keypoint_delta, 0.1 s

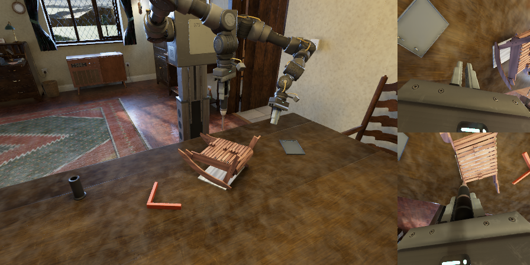R 105 313 932, 1 100 -1, -60 0 -80, 31. L 391 511 1072, -26 87 -41, -81 -43 -40, 9. Base. Camera 657, -1 47 88, 100 2 0

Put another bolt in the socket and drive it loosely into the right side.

R500520500481499475518499524 L515514495521516519518514542 B500500500
